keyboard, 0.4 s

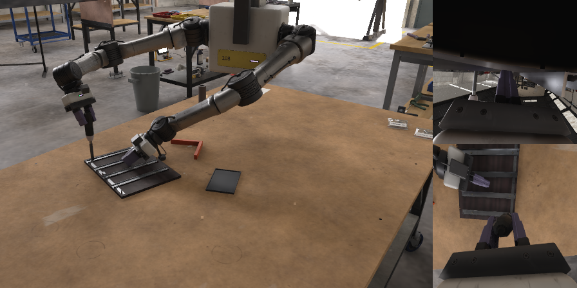R -445 532 1295, 37 88 -30, -63 1 -78, 27. L -309 674 1268, -74 59 -33, 40 -1 -92, 0. Base. Camera 705, 1 43 90, 100 -2 0

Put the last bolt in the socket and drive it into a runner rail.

R> r5 x27
